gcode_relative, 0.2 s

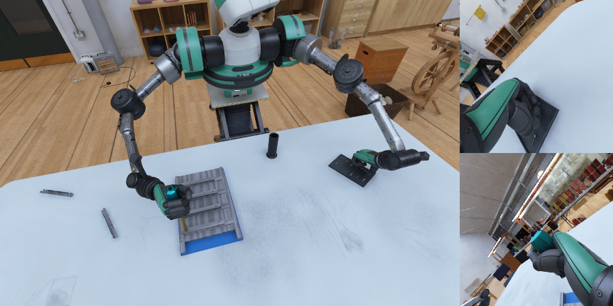R 617 -260 206, 17 98 4, 97 -18 19, 0, tips 36 65 102, 20 36 71, 5 34 71, -9 29 68, -20 28 67. L 510 381 2, -7 -3 -100, 100 -7 -6, 0, tips 17 -37 106, 18 -58 108, 7 -43 74, -10 -40 66, -22 -39 60. Base. Camera 956 -221 694, -70 12 -71, 21 98 -5

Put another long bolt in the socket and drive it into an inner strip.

T2 G91 G1 X-0.2 Y0.1 Z-0.6 A0.0 B0.0 C0.0 S0.2
